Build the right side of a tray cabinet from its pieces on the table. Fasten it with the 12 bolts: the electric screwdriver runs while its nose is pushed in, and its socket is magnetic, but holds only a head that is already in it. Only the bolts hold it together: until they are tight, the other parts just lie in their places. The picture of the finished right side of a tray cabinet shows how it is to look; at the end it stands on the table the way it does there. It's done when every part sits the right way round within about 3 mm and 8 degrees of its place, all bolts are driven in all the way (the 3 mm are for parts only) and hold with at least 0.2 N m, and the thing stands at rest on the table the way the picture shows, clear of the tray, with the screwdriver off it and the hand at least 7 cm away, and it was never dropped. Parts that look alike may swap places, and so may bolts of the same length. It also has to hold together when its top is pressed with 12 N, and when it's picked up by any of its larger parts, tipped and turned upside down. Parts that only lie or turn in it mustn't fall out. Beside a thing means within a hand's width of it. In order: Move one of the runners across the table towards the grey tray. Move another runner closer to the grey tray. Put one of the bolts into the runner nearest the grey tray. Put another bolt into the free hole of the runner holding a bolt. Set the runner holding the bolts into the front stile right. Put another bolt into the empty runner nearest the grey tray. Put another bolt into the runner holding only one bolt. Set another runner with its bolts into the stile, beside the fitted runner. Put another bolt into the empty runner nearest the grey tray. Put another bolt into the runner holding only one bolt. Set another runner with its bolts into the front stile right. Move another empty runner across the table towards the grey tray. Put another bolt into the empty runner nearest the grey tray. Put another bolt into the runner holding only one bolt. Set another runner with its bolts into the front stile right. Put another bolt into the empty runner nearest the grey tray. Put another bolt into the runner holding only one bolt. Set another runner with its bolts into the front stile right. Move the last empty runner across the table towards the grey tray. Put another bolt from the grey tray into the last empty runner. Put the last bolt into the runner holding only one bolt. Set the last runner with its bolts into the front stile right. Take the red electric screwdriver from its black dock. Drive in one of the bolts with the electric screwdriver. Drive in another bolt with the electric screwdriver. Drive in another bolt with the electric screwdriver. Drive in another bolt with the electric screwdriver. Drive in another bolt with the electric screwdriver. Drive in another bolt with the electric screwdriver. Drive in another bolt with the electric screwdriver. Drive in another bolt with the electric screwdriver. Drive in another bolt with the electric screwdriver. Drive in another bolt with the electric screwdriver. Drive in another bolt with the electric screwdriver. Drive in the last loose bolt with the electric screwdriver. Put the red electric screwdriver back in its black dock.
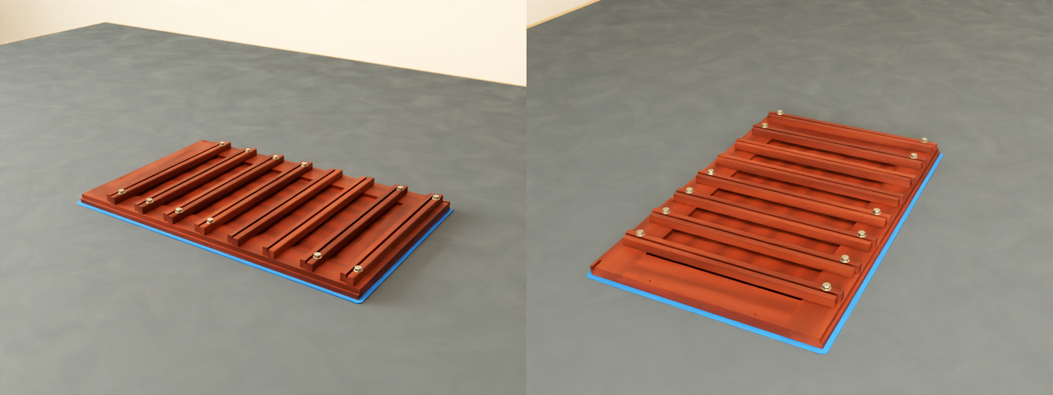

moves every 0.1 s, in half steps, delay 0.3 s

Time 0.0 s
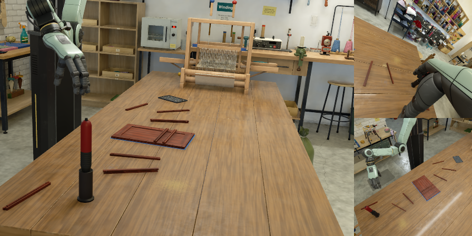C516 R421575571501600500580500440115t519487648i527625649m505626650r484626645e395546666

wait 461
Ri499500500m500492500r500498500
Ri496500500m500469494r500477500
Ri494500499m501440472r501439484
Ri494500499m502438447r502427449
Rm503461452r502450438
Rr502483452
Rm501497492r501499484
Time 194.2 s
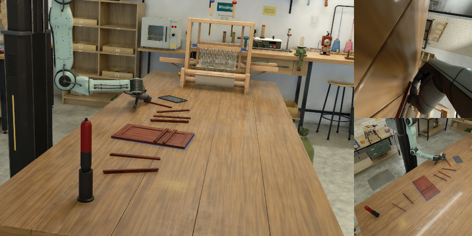C516 R467641813562544565427500569000t522547628i525566630m508552581r487550573e372606741

Ri500499500
Rt500499500i500501500
hold
Rt500498500i500502500
Rt500497500i499503500m500500502r500499502
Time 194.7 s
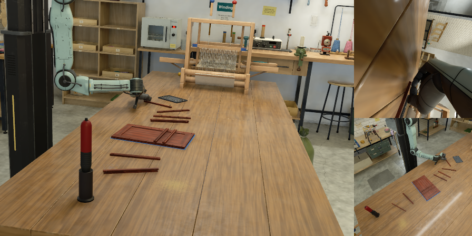C516 R467641813562544565427500569000t522547628i525566631m508552581r487550573e372606741

Rt500497500m500500503r500499504
Rm500500506r500499505
Ri500501500m499500506r500500504
Rm499500503r500500503
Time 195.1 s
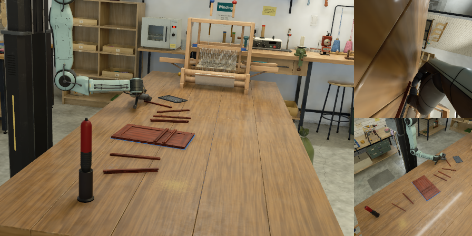C516 R467641813562544565427500569000t522544628i524569630m508552582r487549574e372606741

Rm500500502
hold
hold
hold
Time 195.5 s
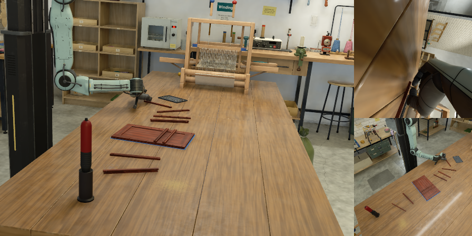C516 R467641813562544565427500569000t522543628i524570631m508552588r487549579e372606741

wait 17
R500496500
R501486499
R503476497500502506500t501499501i500501500
R506476494495508521500
R510480493489516535500t500498500i499502500
R514484492486522544500i500501500
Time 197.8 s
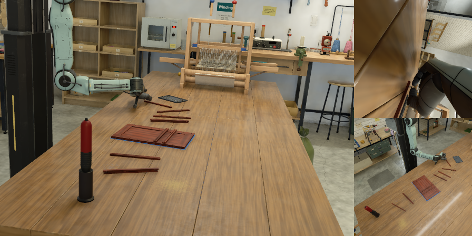C516 R468640812562544565427500569000t522543628i524571631m508552589r487549579e372606741

R516488490485524548500t500498500i500502500
R520492489485528548500
R520498489485530548500t500498500i499502500
R519498488485534545500
